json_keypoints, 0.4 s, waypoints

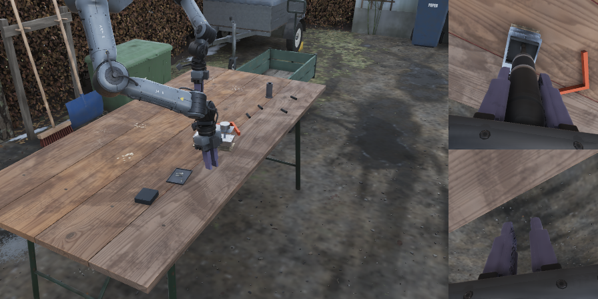R 413 -293 181, 13 -12 -98, 71 71 0, 20. L 332 208 262, 0 0 -100, 17 99 0, 33. Base. Camera 484 -1617 975, -2 88 -48, 100 2 0
{"right": {"points": [398.2, -278.4, 299.6, 399.2, -307.1, 181.4, 427.5, -278.9, 181.5]}, "left": {"points": [332.2, 208.3, 381.7, 336.8, 234.2, 261.6, 327.8, 181.8, 261.7]}, "base": [0.0, 0.0, 0.000]}

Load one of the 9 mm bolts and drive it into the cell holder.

{"right": {"points": [398.0, -278.5, 299.7, 398.9, -307.2, 181.5, 427.2, -279.0, 181.6]}, "left": {"points": [330.9, 208.4, 378.7, 332.9, 218.7, 258.8, 329.5, 198.6, 258.7]}, "base": [-0.2, 0.0, 0.000]}
